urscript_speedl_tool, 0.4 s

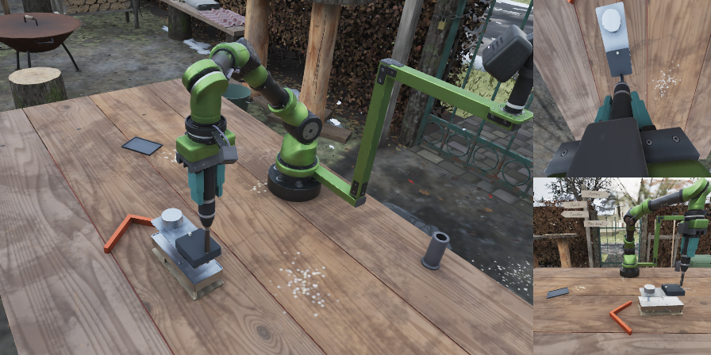R -78 477 635, 0 100 0, 75 0 66, 33. Camera 756, 4 56 82, 100 -7 0

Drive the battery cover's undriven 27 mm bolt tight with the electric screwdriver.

speedl(in_tool([-0.002, -0.001, 0.004, 0.00, 0.00, 0.00]), a=5)
rq_move(193)
